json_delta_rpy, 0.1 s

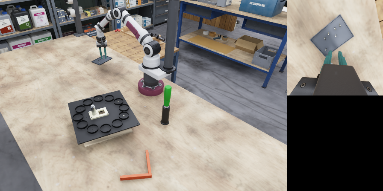R 30 -509 53, -5 -6 -100, -86 51 2, 20. Camera 798 796 810, -54 -58 -61, -74 67 1

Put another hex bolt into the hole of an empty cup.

{"arm": {"position": {"x": -5.8, "y": -11.5, "z": -4.9}, "rotation": {"roll": -1.3, "pitch": 0.6, "yaw": -0.3}}}
